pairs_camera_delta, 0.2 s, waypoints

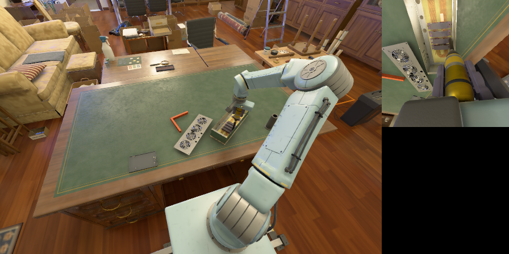R 245 -82 850, 1 65 76, 87 37 -32, 32. Base. Camera 1526, 0 -65 -76

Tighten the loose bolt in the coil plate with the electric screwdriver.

position x=-1 y=+1 z=+0 rotation rx=-0.1 ry=+0.0 rz=+0.0 grip=-32 | base forward=+0 left=+0 turn_left=+0.0
